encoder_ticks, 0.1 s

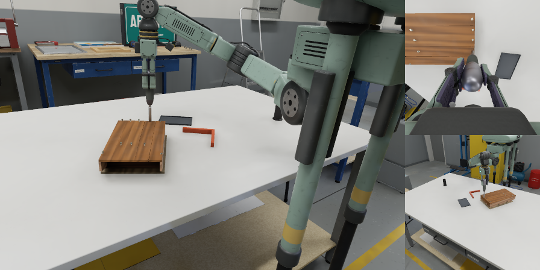R joints 19 94 -65 79 90 -115 0, 761 185 219, 0 1 -100, 87 -48 -1, 33. Torso joints 613. Base. Camera -174 598 460, 75 -53 -40, -56 -83 5
2262,3114,1311,2952,3067,738,2053,33,613,0,0,2048

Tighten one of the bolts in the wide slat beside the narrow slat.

2261,3101,1314,2957,3054,736,2054,15,616,0,0,2048
